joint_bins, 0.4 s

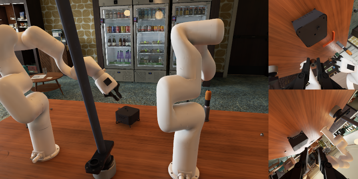R joints 30 7 -44 129 45 94 -102, 385 -231 186, -38 76 -52, -78 4 62, 26. L joints 75 -23 -44 149 37 31 46, 381 51 197, 0 -64 -77, 71 -54 45, 17. Camera -569 -264 582, 92 20 -33, 21 -98 -2

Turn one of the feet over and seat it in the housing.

122 134 103 120 96 117 116 75 101 159 165 107 68 147 191 20
